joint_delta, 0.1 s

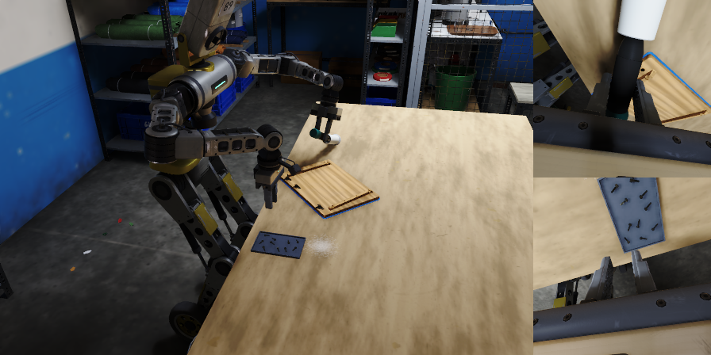R joints 100 65 -107 113 -89 81 -132, 399 -289 131, 0 0 -100, -1 -100 0, 26. L joints 57 64 -63 103 99 -81 -70, 403 249 97, -10 -41 -91, 97 -23 0, 29. Torso joints 372. Base. Camera 822 -1346 888, -33 80 -51, 93 36 -4

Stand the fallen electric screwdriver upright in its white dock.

R500499500500500501501500 L496512526445569493453490 B500500500
